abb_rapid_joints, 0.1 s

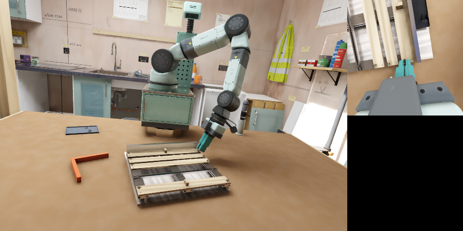R joints -70 58 -29 122 16 18 108, 295 152 809, 11 -39 -91, -96 -29 1, 6. Camera 1062 -43 1160, -96 8 -27, 5 99 11
MoveAbsJ [-70.2,58.1,-29.3,122.1,15.6,18.4,108.3], vmax, fine, tool0;
g_MoveTo 6.1;

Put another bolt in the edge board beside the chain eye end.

MoveAbsJ [-70.1,58.3,-29.2,122.0,15.6,18.4,108.3], vmax, fine, tool0;
g_MoveTo 0.1;
